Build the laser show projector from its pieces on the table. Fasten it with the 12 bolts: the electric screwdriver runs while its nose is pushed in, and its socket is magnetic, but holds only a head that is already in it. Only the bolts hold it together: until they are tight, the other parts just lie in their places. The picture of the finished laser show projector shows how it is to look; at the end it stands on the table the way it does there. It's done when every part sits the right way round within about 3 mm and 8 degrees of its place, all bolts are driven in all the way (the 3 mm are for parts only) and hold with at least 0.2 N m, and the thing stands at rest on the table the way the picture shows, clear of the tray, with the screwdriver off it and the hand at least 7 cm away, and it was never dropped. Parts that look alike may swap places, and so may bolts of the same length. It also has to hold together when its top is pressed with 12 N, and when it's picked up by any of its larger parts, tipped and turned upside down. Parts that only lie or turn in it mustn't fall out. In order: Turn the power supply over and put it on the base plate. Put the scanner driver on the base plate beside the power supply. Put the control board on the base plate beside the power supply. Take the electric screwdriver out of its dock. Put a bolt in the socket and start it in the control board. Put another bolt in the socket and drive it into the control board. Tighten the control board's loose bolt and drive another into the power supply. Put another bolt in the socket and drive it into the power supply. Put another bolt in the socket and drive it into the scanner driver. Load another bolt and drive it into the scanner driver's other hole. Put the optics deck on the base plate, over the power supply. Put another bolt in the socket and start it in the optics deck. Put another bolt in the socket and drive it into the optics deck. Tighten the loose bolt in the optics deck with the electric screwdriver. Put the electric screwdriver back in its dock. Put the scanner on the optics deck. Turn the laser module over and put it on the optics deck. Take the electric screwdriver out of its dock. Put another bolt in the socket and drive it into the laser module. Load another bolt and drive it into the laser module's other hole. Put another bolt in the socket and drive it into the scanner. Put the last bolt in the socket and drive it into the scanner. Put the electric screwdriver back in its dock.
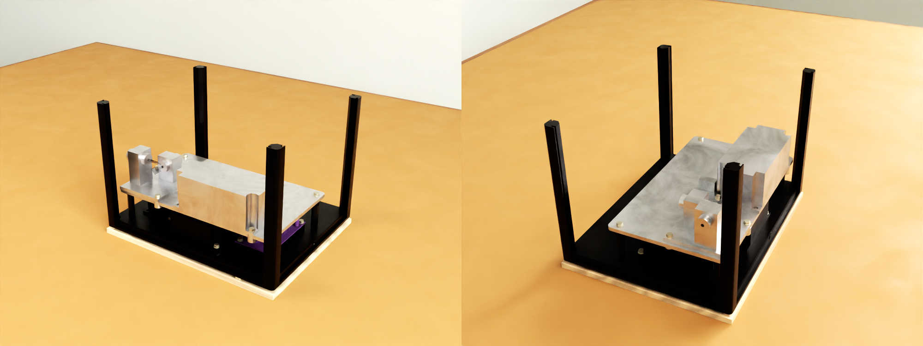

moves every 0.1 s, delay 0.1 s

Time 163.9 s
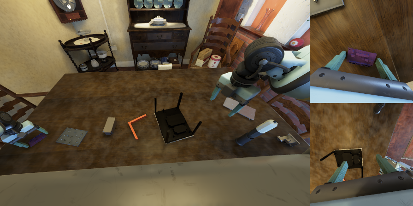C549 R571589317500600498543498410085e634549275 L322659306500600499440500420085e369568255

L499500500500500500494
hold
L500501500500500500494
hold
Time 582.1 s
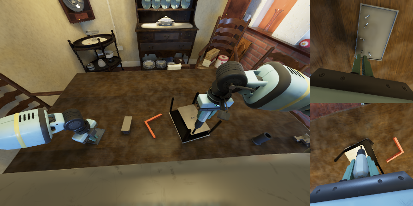C549 R556603312499600502400499494033e627555283 L414653307499600500526500597007e367561256

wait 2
R501500500
R501501500
R501503499
R500504499
R500504499
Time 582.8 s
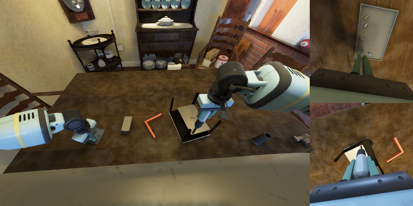C549 R557603312499600502400499494033e627555282 L414653307499600500526500597007e367561257

hold
R501503500
hold
hold
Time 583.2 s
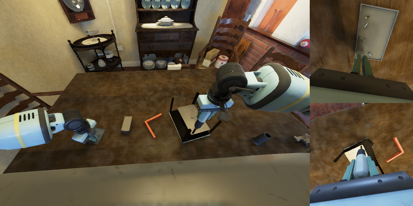C549 R557603312499600502400499494033e627556282 L414653307499600500526500597007e367561257

hold
L500502500
L500505500500499500500
L500509500500498500500
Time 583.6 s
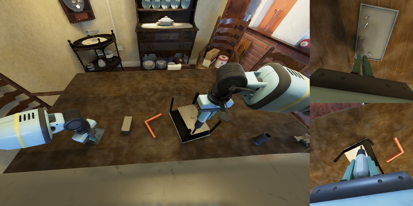C549 R557603312499600502400499494033e627556282 L414653307499600500526500597007e367561257

L500511500
L500511500500499500500
L500509500
L500507500
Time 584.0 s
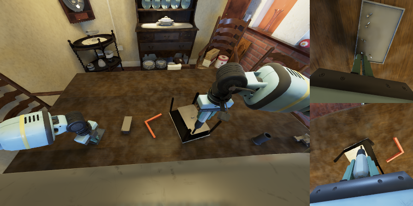C549 R557603312499600502400499494033e627556282 L414657306500600500524500597007e368563257

L501505500
hold
hold
L501501501500500500493
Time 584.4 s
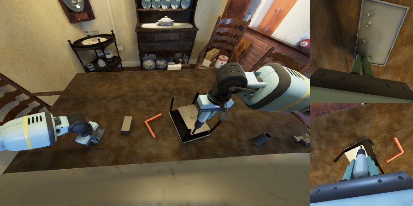C549 R557603312499600502400499494033e627556282 L414659306499600500523500597007e369564258

hold
hold
L500501500
hold
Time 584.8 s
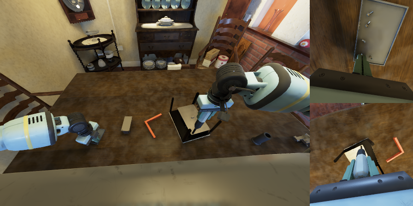C549 R557603312499600502400499494033e627556282 L414659307499600500523500597002e369564258

hold
hold
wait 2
L500500500
L500497500
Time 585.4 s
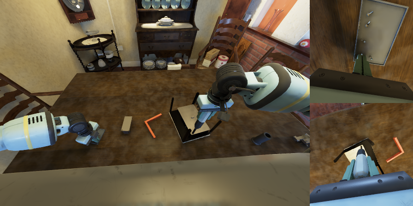C549 R557603312498600502400499494033e627556282 L414659307499600500523500597002e369564258

L500493500
L499488500
L499484500
L500486500
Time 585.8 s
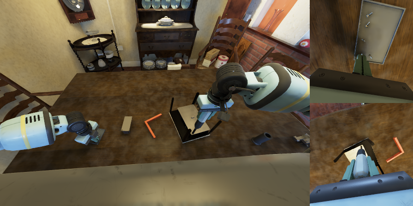C549 R557603312499600502400499494033e627556282 L414657306499600500523500597002e368563257

L501491500
L500496500
L500498501
hold
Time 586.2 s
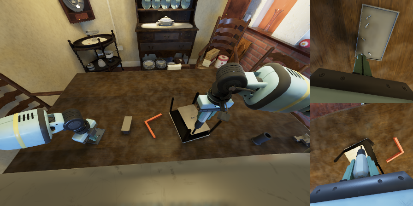C549 R557603312499600502400499494033e627556282 L414652306499600500523500597002e367562256

hold
hold
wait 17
L501499500500499500500
R500501500 L503498501500495499500
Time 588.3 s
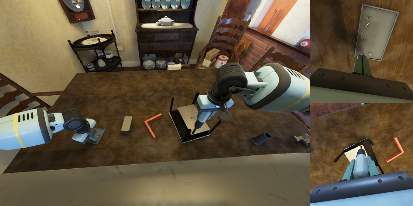C549 R557603312499600502400499494033e627556282 L414652307499600500523500597002e367562256

R500499500 L507496502500491498500
R500497500 L511494504500485496500
R500494500 L515492505499478494500
R500487500 L519490506498471493500e502499504
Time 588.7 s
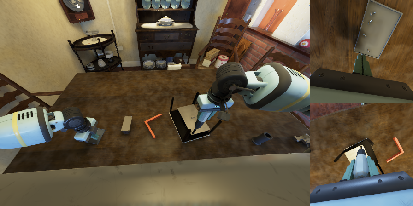C549 R557603312499600502400499494033e627556282 L418650308504600500505499600002e367562256

R500482500 L523489507497465492500
R500480501 L526486509496459490500
R500477501 L527485509494456489500
R500474501 L527484509491455488500e502500504
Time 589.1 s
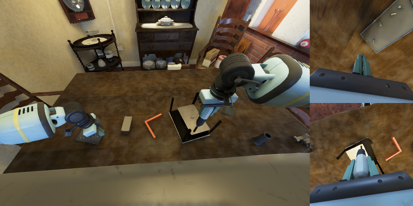C549 R557595312499600502400499495033e627553283 L428644311516599501452507587002e368562258

R498474500500500501500 L526485508489455488500
R495474501500500502500 L525487509488455488500
R490477502500500504500 L525490508486457488500
R485483502500500506500 L525493506484457488500e504503505
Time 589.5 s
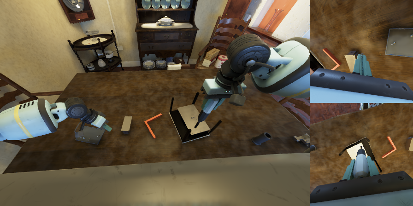C549 R555584313497600502400497495033e626549285 L439638315533594502412530536002e369563260

R480490503500500507500 L526497505482458488500
R475498504499500509500 L527500504481458488500
R471504505499500511500 L527504504479459488500
R468507505499500513500 L528507504477460487500
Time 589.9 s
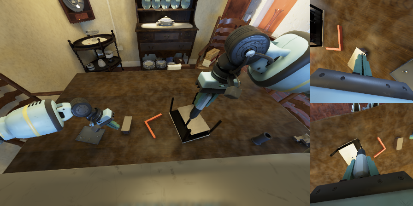C549 R546582314484599501401485495033e623549288 L450637317548588502418546468002e372566262

R466509506500500513500e492510506 L530509504475461487500e510513508
R466510507500500513500 L531511503474463487500
R466511508499500513500 L530511502474465488500
R465514507499500513500 L527509502475469489500
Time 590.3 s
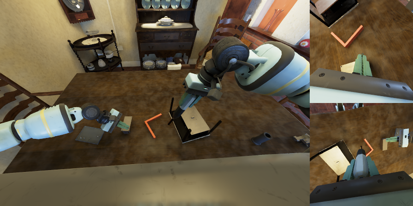C549 R531586317466594500406466495033e619554291 L464642318563577503461535415002e376572265

R466516506499501513500 L523507501478474491500
R468516505499501512500 L519506501482480492500
R471516504500500511500 L515504501486485494500e507505505
R474515504500500509500 L511503500490490496500
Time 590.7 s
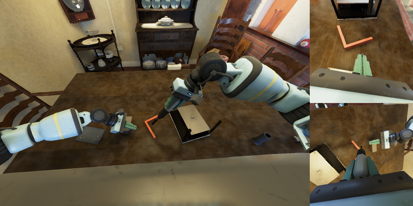C549 R516593320450586499414450496033e614562293 L474644319572569504498508400002e381578267

R478514503500500506500 L506501500494494498500
R484512502500500504500 L502501499497497499500
R489509500500500503500
R494505500
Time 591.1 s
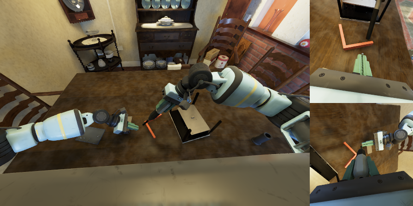C549 R508600321443582499418443496033e609568294 L476645318574568504506499400002e382579269

R497502499
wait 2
R500499500
hold
R500499500500500501500
hold
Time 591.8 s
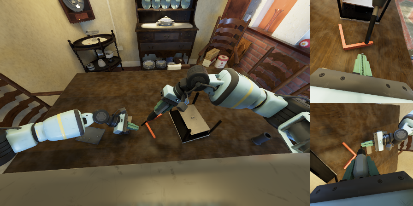C549 R506601321442582499418442497033e608570295 L476645318574568504506500400002e382579269

hold
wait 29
R499500500
R497502500
R493506499
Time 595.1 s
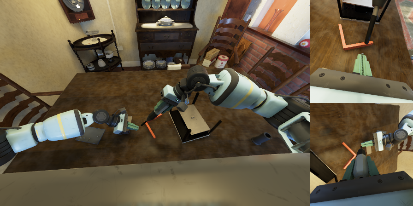C549 R506601321442581499419442496033e608570294 L476645318574568504506500400002e382579269

R491509499
R492509499
R493507499
R494506499 L500499500
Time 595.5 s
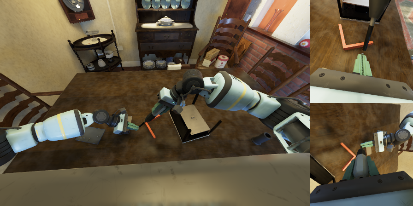C549 R503605320442581499419442496033e606572295 L476645318574568504506500400002e382579268

R496505500e497500502
R497504500
R498504500
R497504499
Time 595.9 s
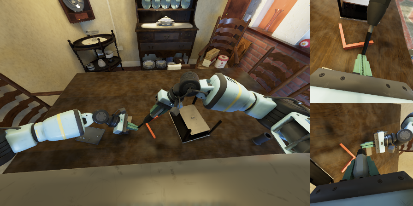C549 R501607320442581498419442497033e604572296 L476645318573568504506499400002e382579268

R497504499
R497504499
R498504499
R498504498
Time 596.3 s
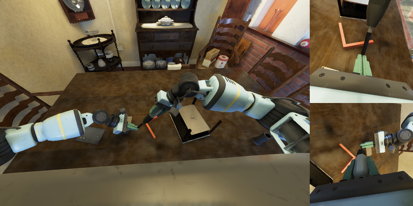C549 R500608320442581499419442496033e604573296 L475645318573568504506499400002e382579268

hold
R498502499
R499501499
R500499499
